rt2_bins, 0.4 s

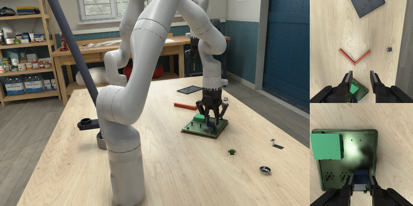R 429 -15 817, 0 0 -100, 76 -65 0, 31. L 476 301 981, 0 0 -100, 100 0 0, 41. Camera 71 -945 1265, 12 93 -34, 99 -16 -7

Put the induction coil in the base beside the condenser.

0 128 129 123 128 128 128 190 128 128 128 128 128 128 133
